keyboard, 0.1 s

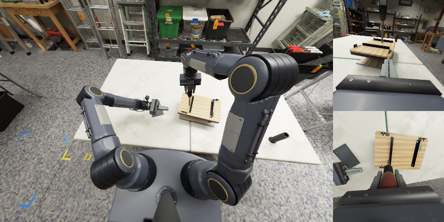R 144 515 460, 16 99 1, 98 -16 -10, 35. L 4 684 442, 99 10 -10, -10 0 -99, 2. Base. Camera 800, 0 85 52, 100 0 0

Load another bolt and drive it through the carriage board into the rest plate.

R> a21 r2 s2 j2 x34 L> x2
